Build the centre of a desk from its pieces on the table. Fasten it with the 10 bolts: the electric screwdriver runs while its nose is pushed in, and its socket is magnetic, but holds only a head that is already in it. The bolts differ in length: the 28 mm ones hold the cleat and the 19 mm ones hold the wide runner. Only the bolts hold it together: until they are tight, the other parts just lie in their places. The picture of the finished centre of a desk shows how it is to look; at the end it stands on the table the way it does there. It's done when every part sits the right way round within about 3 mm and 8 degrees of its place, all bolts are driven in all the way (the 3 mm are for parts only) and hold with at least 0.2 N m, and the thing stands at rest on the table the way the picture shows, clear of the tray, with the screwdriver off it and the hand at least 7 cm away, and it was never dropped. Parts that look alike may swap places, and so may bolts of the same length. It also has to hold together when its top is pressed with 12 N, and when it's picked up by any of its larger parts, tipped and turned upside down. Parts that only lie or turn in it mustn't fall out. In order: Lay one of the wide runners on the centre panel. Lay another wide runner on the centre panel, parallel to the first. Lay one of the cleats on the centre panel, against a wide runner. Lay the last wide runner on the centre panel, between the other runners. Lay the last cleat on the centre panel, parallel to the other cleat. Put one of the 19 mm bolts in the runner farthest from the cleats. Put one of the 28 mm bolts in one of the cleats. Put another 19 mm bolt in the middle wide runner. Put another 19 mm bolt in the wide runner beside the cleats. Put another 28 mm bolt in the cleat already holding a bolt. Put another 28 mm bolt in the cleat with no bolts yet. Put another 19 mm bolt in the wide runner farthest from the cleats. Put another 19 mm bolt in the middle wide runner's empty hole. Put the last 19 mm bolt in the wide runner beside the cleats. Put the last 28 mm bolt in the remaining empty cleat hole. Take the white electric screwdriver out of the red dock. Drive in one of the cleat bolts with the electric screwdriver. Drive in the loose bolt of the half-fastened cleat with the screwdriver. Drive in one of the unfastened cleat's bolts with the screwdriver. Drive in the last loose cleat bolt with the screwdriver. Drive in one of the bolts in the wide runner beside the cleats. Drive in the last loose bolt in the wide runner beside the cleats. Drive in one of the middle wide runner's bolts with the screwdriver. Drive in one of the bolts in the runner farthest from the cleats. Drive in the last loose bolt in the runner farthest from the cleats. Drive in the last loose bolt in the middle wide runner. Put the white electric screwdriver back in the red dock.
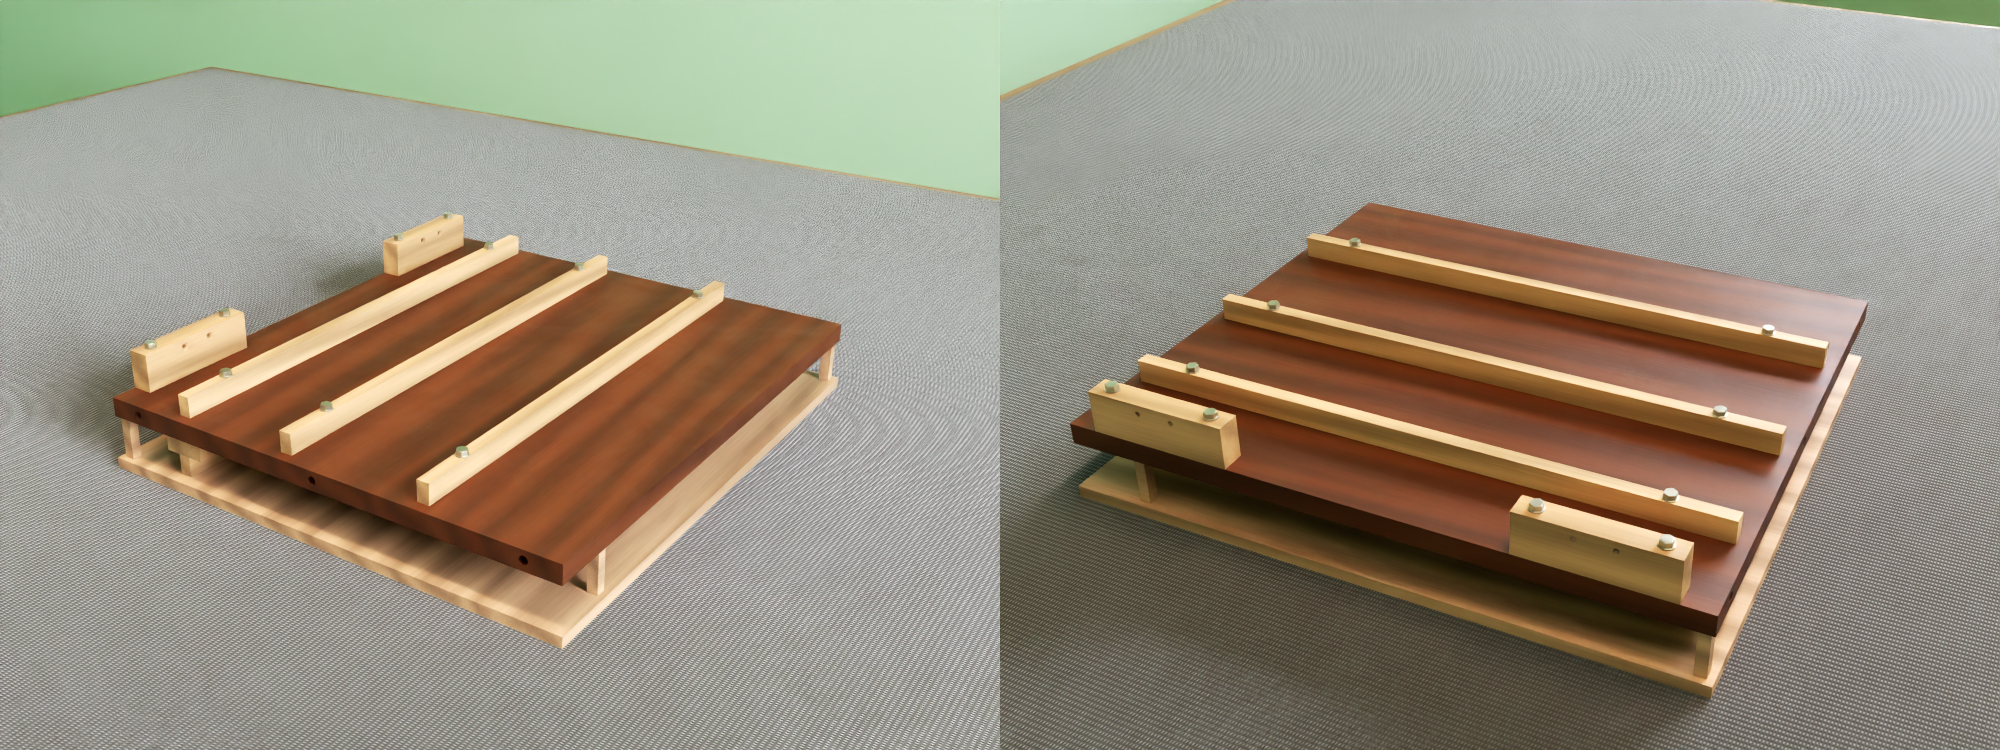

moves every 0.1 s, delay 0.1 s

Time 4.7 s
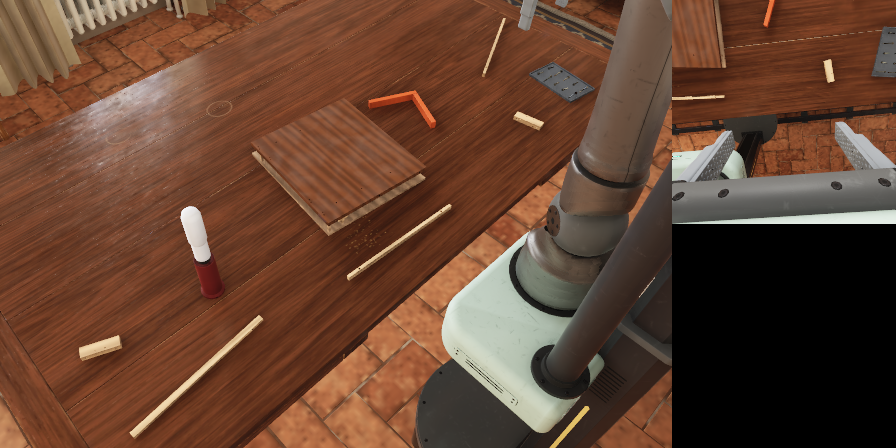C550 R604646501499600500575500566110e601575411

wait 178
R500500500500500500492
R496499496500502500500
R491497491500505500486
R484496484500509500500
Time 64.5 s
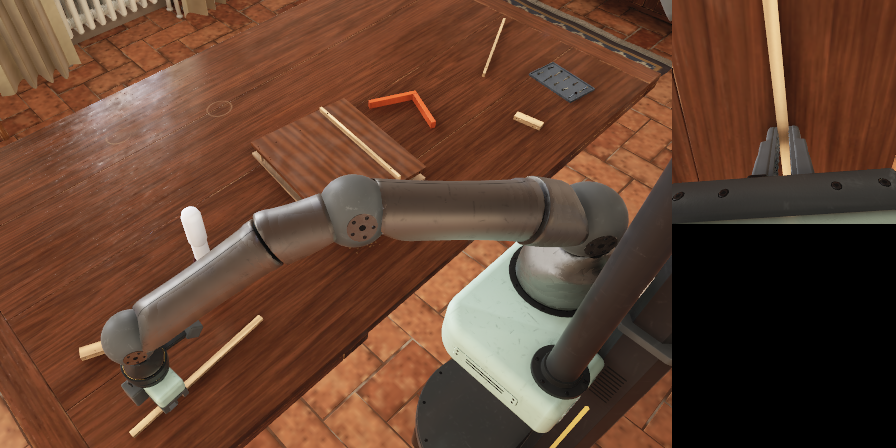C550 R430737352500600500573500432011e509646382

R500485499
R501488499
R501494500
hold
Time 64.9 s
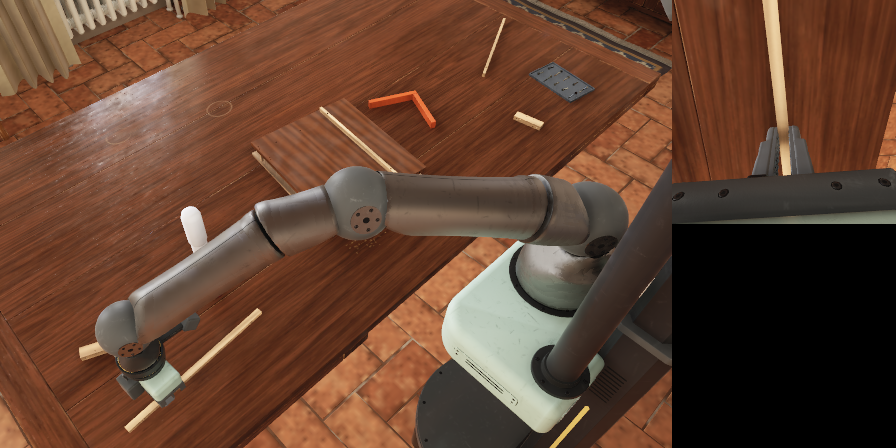C550 R430732352500600500573500432011e510643382

hold
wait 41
R502497503500499499500
R505492508501497498500
R510485514503494496500
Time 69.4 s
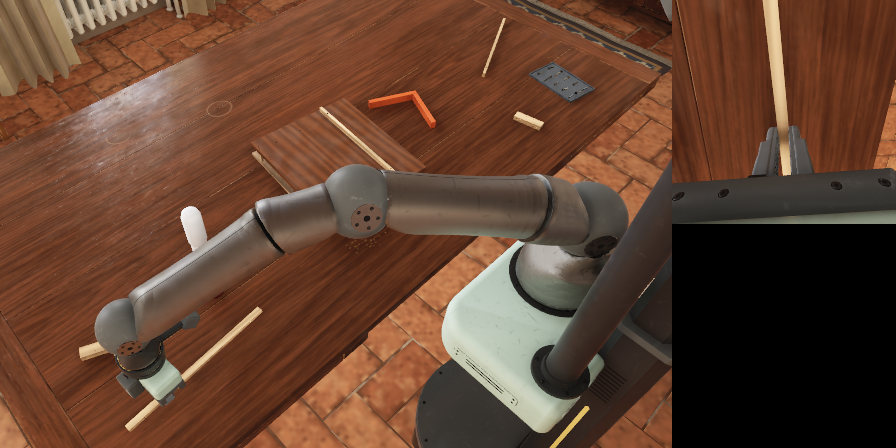C550 R430731353500600500574500432011e510642382

R517480517504492494500e504482511
R522478522505490492500
R526478528505489491500
R528482529505488490500
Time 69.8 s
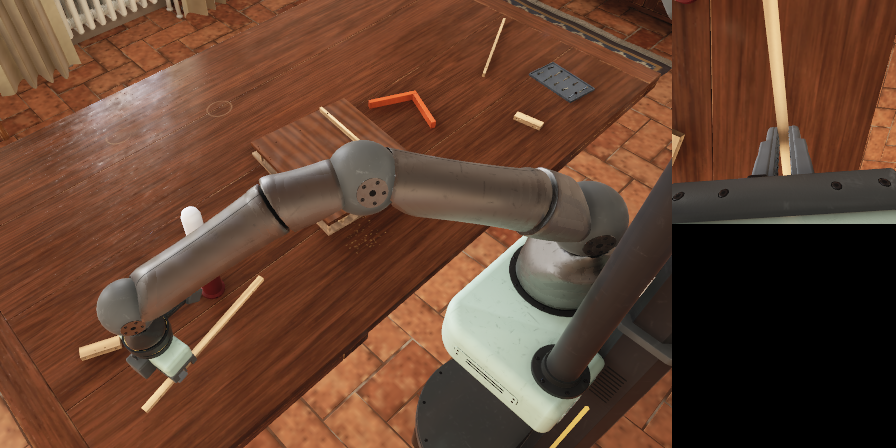C550 R437723361508599507581497442011e512634387

R529488529505487489500
R529495529505487488500
R529497531505488487500
R529498531504488487500e504493514
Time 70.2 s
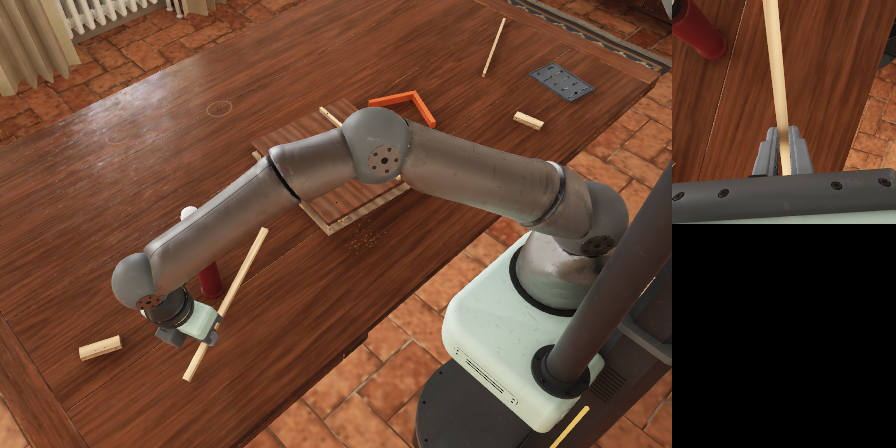C550 R450717373521596516590487458011e516625392

R528499531503488487500
R528499531503488487500
R529497531503488487500
R529497529502489487500
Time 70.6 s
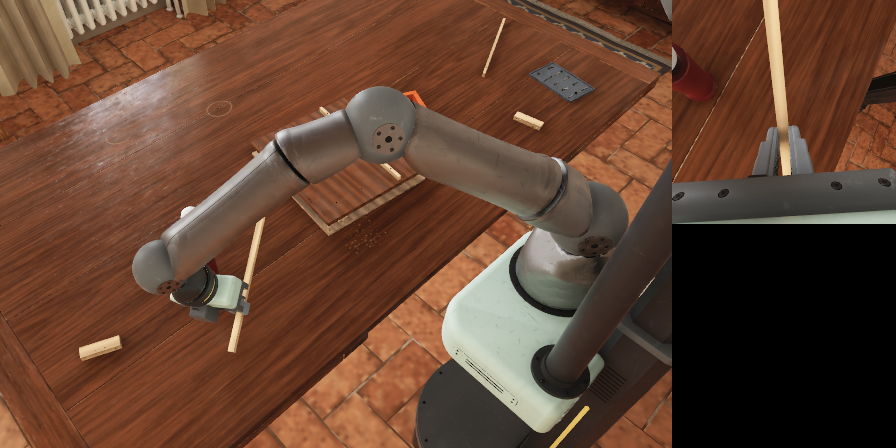C550 R465716389537589528592469477011e519621399

R527499528501490486500
R528499529501490485500
R531498531501490486500e504495515
R530497532501490486500
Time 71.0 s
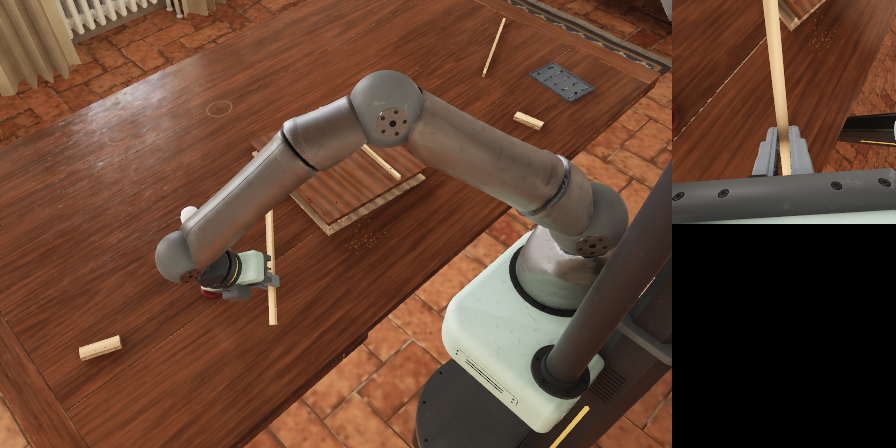C550 R476716400548580535587452489011e520619402

R527497533500490485500
R527498532500491485500
R529498531499491485500
R529498529499492484500
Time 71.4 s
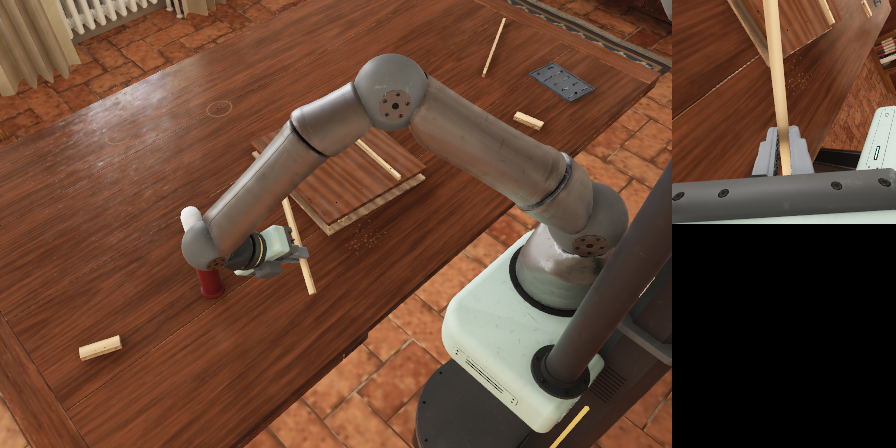C550 R491715416560567544573432503011e522617410

R529498529499492484500e502501514
R529499529499493484500
R528500529498493484500
R526503529498494484500
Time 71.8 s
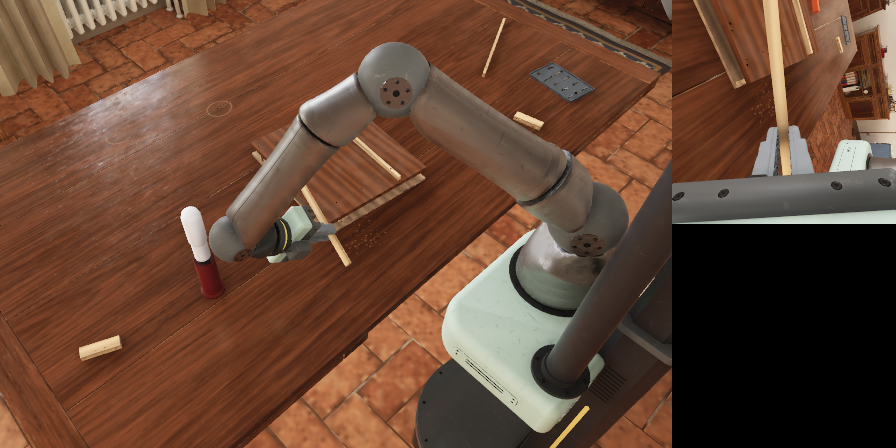C550 R503714427568554550556418512011e523617414

R525505528498495485500
R521509523498496488500
R515513516499497491500
R510516511500498494500e493516508
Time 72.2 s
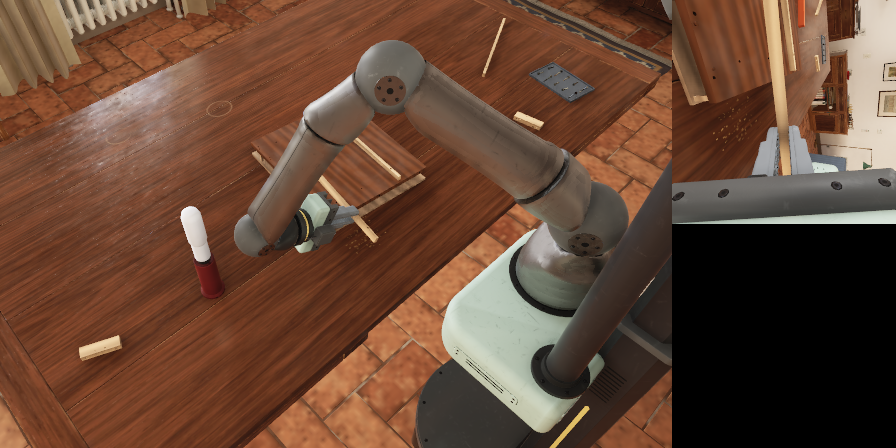C550 R515717440575539554534408520011e522622420

R505517506500499497500
R501513502
R499509500
R500506500
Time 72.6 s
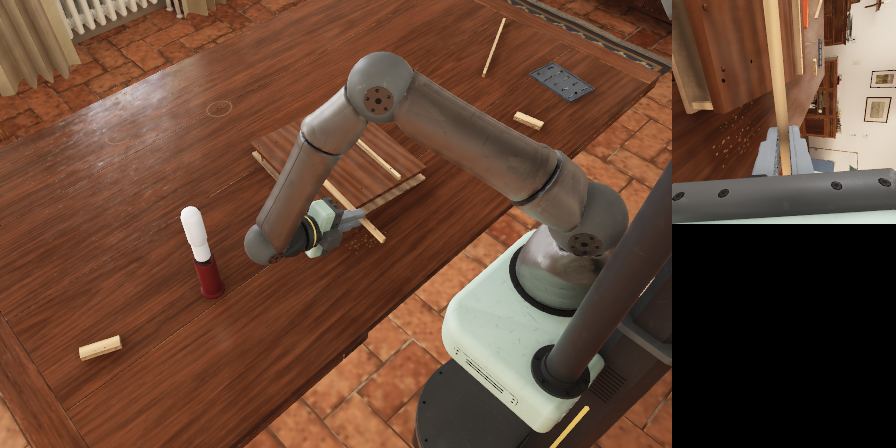C550 R517723442576536555529407520011e519627421

R501504499
hold
hold
hold
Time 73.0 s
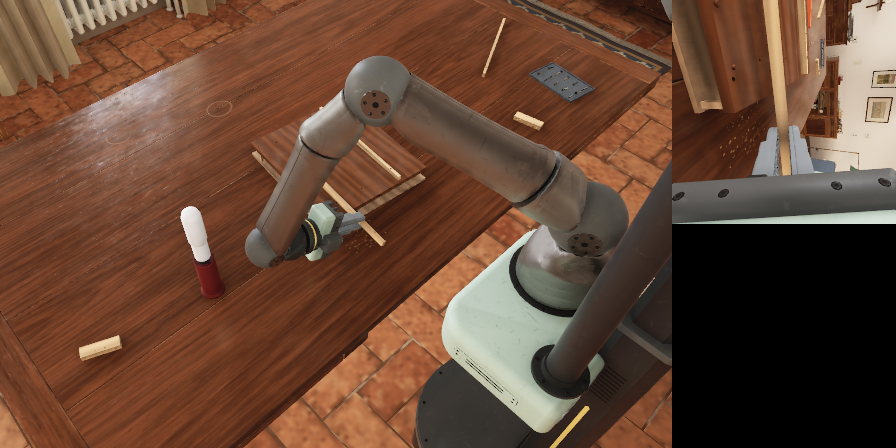C550 R517725442575536555530407520011e519627421

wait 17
R500501500
R501502499499499499500
R502504499
R501505499
R499504500
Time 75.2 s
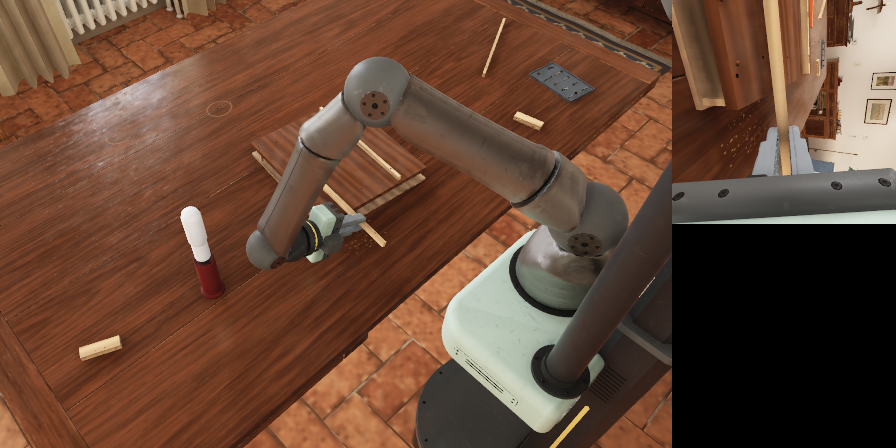C550 R517726442575536555529407521011e519628421

R499502500
R500501500
hold
hold
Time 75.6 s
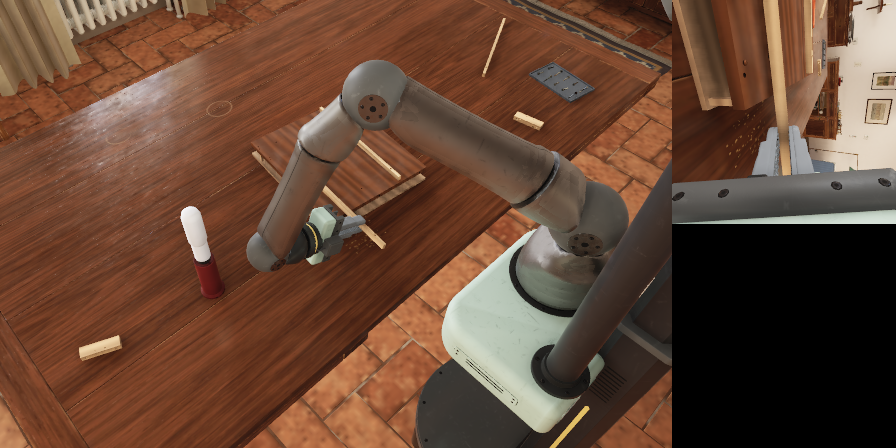C550 R517727442575536555529407521011e518629421

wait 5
R500500499500500500514
R500500500500500500513
R500500500
hold
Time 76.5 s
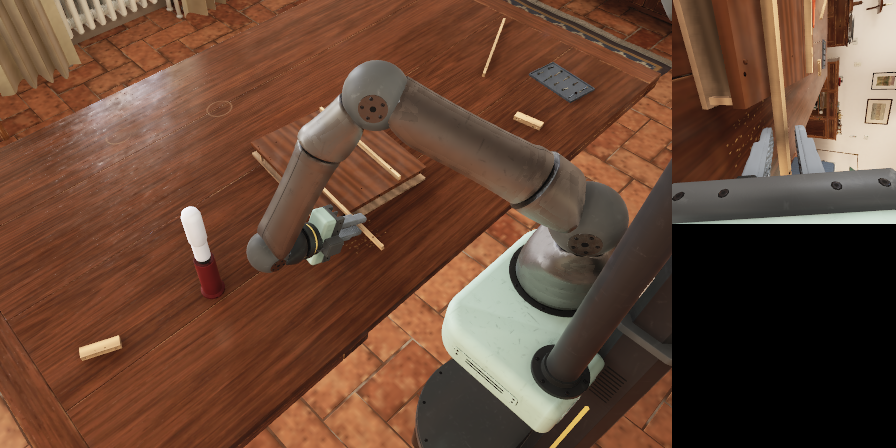C550 R517727442575536555529407521024e518629421

hold
R499499499
R497498497
R494496495
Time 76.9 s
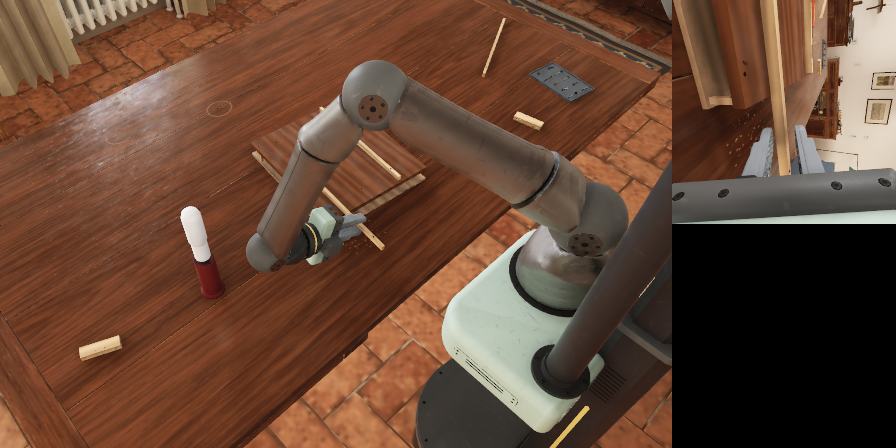C550 R516727441575536555529407521024e518629421

R492494493
R490490493
R490486493
R492486494
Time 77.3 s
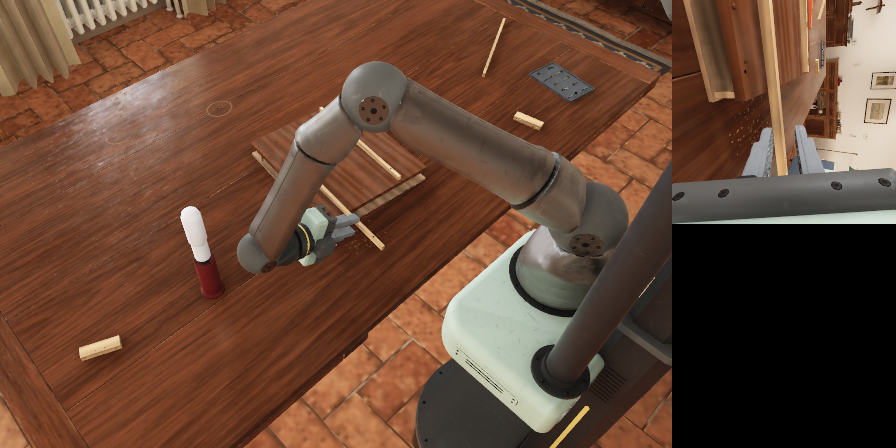C550 R512722438575536555529407521024e518627418

R494489495
R497494498
hold
hold
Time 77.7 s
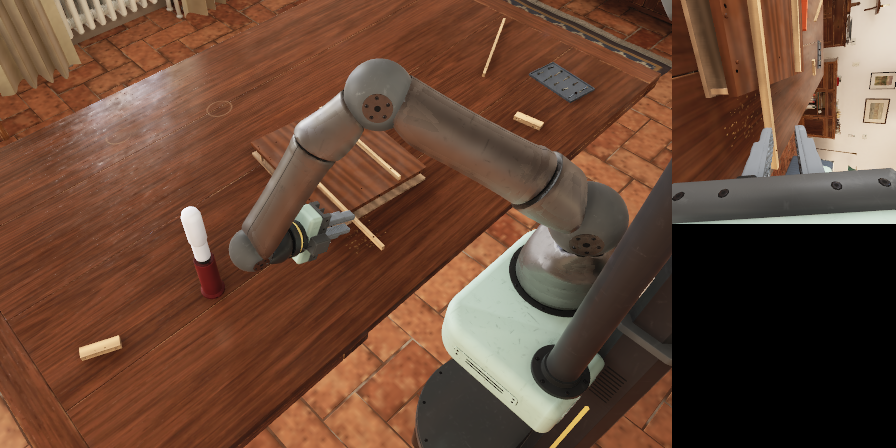C550 R511719437575536555529407521024e519626417

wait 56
R500499500
R501495500498500502500
R503490501496500504500e511484508
R504487502494500507500
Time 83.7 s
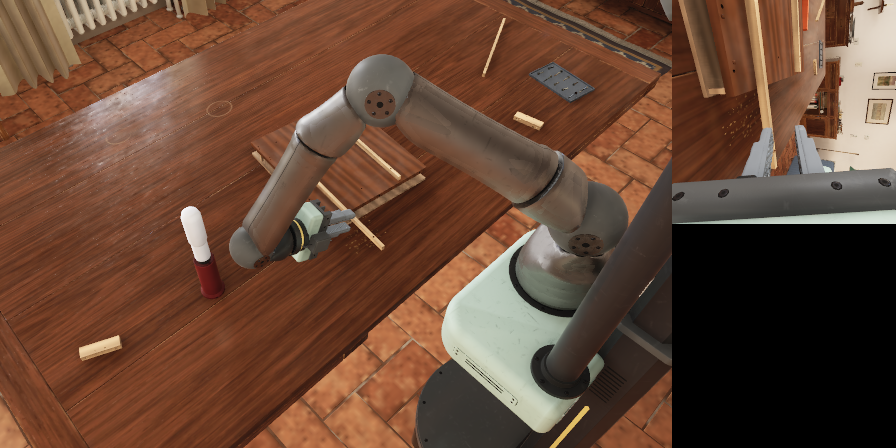C550 R511718437574538555531408523024e520624417

R503487503493500510500
R503488502491501513500
R503492501490501514504
R503497501490500514500
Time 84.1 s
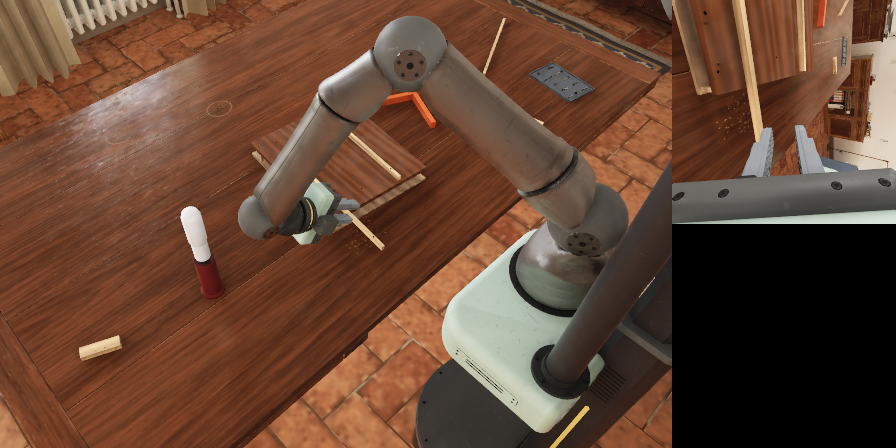C550 R513712438567557549546418533024e529612421

R503501501490500514500
R503503502489500514497
R503503502489500514500
R503503501490500514500
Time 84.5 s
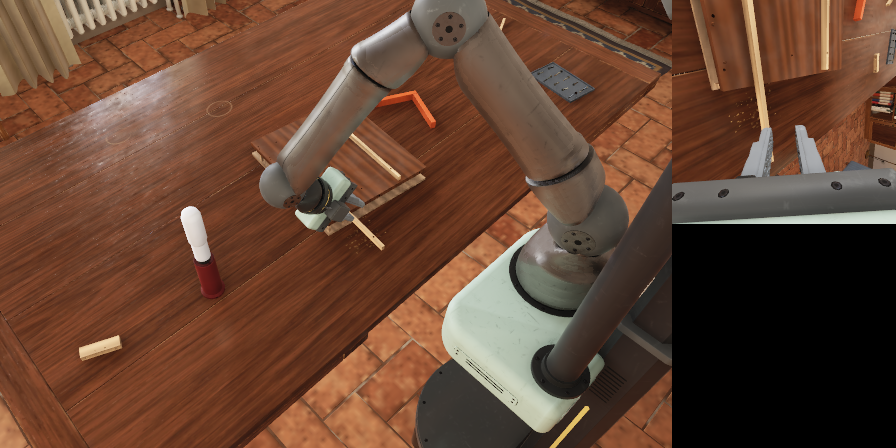C550 R514713439552577538562436545025e541601425

R503502501490501514500
R503502502489501514500
R503502502489500514500e529486510
R502501501490500514504
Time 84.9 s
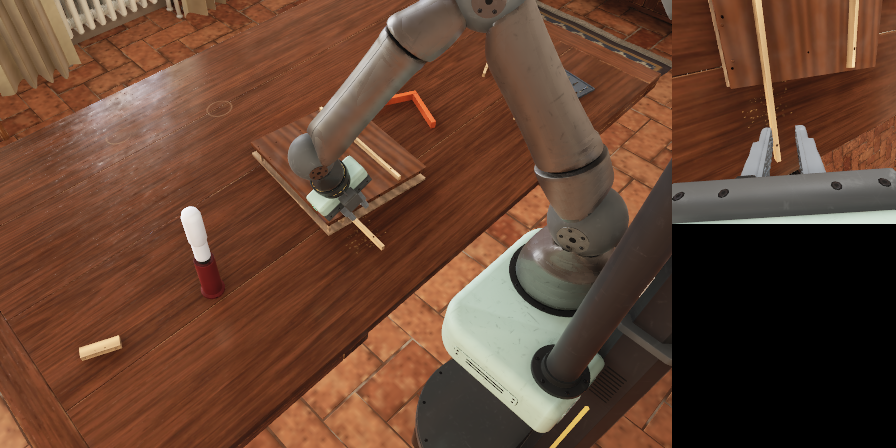C550 R515714439531592523575462554025e556592429

R502501501489500514500
R502502501489500513500
R502503501490500513500
R502506500491500512500
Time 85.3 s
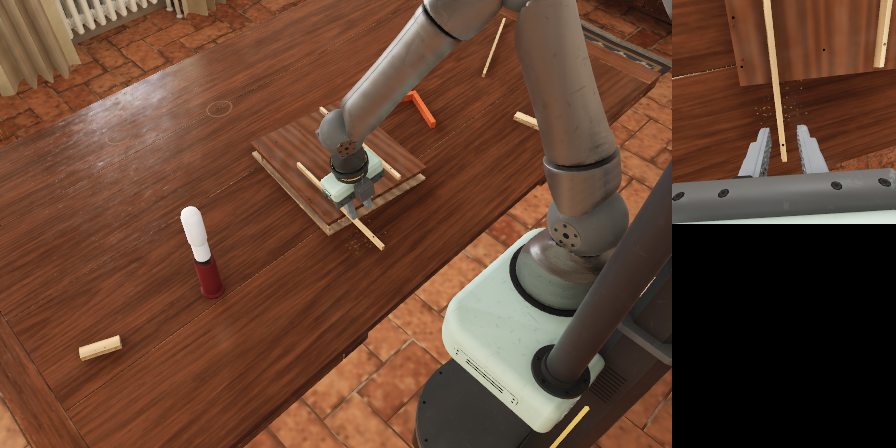C550 R516715440510599508581487558029e568587431

R502508500493501509500
R500511501495501506503
R500513500497500504500
R501512501499500502495
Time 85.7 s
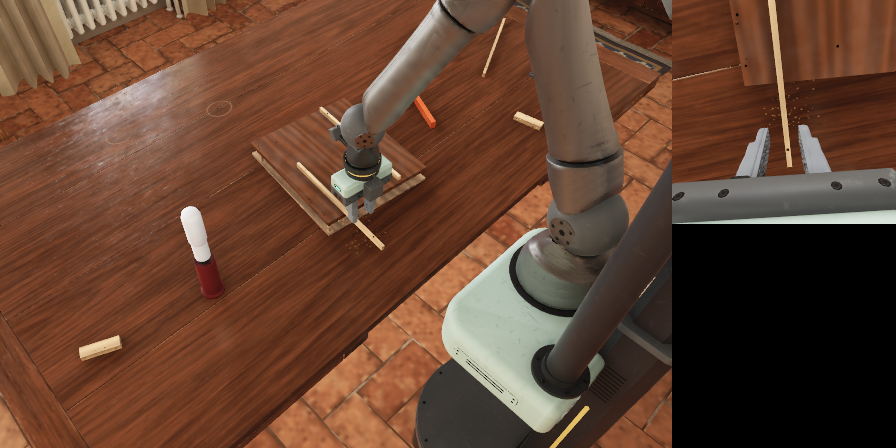C550 R516719440500600501582499558032e571588435

R501509500
R501505499
hold
hold
